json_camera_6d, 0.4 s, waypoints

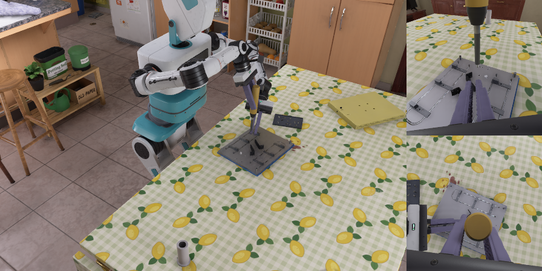R 225 -134 1648, 34 84 42, -48 54 -69, 31. L 235 -17 1783, -25 90 -37, -97 -22 10, 8. Base. Camera 1153, -2 -79 -61
{"right": {"position": [0.225, -0.134, 1.648], "rotation": [0.808, -0.033, -0.588, -0.482, 0.537, -0.692], "gripper": 0.031}, "left": {"position": [0.235, -0.017, 1.783], "rotation": [-0.006, -0.384, -0.923, -0.969, -0.224, 0.099], "gripper": 0.008}, "base": [0.000, 0.000, 0.000]}

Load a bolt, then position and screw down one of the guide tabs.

{"right": {"position": [0.225, -0.140, 1.645], "rotation": [0.921, -0.286, -0.264, -0.035, 0.615, -0.788], "gripper": 0.000}, "left": {"position": [0.236, -0.017, 1.787], "rotation": [0.485, -0.217, -0.847, -0.839, -0.390, -0.380], "gripper": 0.009}, "base": [0.000, 0.000, 0.000]}
